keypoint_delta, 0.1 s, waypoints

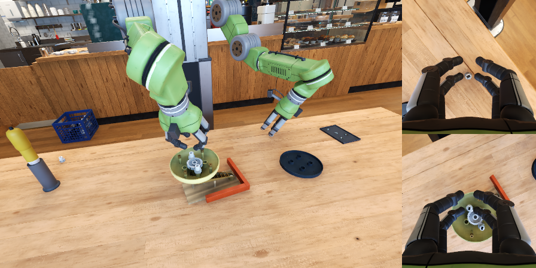R -47 283 423, 11 88 45, 97 0 -24, 17, tips 19 -16 147, 18 16 147, -18 16 146, -18 -16 147. L 246 403 659, -40 88 26, 53 -1 85, 22, tips 18 19 147, 18 -19 146, -18 -19 146, -18 19 147. Base. Camera 437, -4 53 85, 100 7 0

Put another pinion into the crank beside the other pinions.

R470495510496499501505499499t500500500i500500500m500500500r500500500 L499503500498500495503500502t500500500i500500500m500500500r500499500 B500500500
